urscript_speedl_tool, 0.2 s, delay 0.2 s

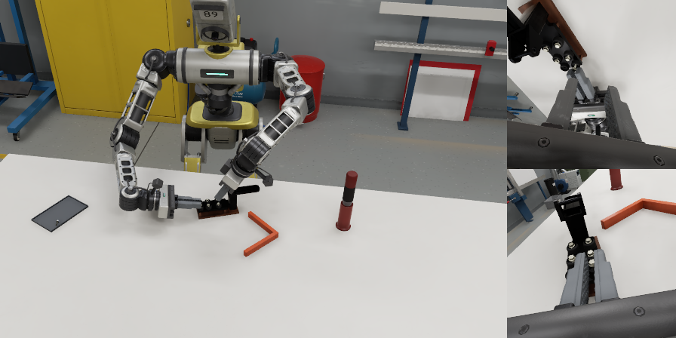R -156 1002 1188, 97 19 15, 15 0 -99, 8. L -72 907 1127, -46 87 20, -40 0 -92, 32. Base. Camera 1055, 1 59 81, 100 -2 0

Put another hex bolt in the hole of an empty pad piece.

speedl(in_tool([0.003, -0.001, 0.003, 0.00, 0.00, 0.00]), a=5) # right
rq_move(255) # right
speedl(in_tool([0.000, 0.000, 0.000, 0.00, 0.00, 0.00]), a=5) # left
rq_move(181) # left
set_base([0.000, 0.000, 0.00])
